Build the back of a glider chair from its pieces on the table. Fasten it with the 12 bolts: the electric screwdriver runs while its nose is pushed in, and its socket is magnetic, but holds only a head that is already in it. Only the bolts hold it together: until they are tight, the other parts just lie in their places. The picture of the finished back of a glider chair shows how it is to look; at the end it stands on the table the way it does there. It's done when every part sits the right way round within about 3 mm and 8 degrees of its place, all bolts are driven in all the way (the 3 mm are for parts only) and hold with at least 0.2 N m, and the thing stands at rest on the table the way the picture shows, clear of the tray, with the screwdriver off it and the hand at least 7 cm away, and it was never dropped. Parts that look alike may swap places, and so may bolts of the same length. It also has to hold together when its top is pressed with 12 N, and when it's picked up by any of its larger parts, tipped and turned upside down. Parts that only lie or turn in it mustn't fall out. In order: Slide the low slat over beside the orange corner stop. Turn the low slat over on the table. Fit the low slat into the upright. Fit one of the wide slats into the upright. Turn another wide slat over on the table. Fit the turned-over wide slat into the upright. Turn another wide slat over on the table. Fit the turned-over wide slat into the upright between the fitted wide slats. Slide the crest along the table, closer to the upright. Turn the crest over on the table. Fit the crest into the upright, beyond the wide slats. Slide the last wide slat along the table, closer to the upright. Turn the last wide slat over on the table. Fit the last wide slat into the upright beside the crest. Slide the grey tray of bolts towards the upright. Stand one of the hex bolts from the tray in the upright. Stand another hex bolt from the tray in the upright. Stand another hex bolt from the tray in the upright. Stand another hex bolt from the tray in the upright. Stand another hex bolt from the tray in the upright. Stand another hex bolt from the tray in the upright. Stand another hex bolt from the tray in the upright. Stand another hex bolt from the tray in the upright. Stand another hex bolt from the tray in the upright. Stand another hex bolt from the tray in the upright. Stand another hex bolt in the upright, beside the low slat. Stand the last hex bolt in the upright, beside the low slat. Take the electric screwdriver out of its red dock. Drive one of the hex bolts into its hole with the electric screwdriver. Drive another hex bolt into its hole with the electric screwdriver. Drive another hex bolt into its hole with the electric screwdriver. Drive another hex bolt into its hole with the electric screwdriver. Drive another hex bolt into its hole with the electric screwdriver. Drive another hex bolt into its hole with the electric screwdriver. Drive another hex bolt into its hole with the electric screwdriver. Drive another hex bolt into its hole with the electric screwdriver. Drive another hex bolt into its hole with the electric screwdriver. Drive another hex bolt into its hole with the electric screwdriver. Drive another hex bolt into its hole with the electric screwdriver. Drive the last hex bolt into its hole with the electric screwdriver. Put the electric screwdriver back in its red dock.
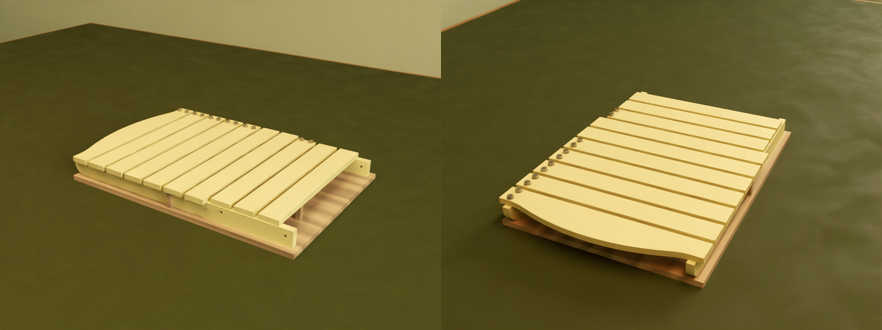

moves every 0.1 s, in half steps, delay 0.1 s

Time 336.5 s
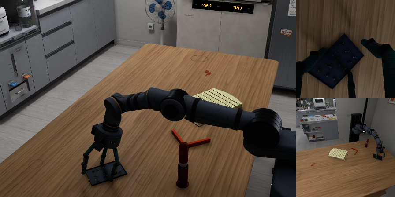C530 R450733514472595485415468457112e524649502

R539490515
R545492518
R552494523
R557492526
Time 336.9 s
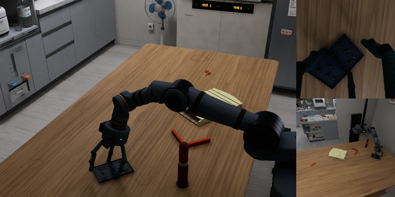C530 R458732517471595486415468457112e528640503

R559490527
R559492527
R559496527e527478508
R559494527
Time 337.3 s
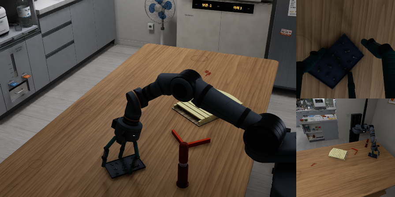C530 R470732523471595486415468457112e533632505

R560494526
R560496529
R560494529
R561492530
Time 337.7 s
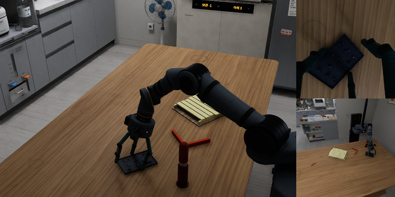C530 R482732529472595486415468457112e540628508

R561492527
R556492524
R550494521
R543494520
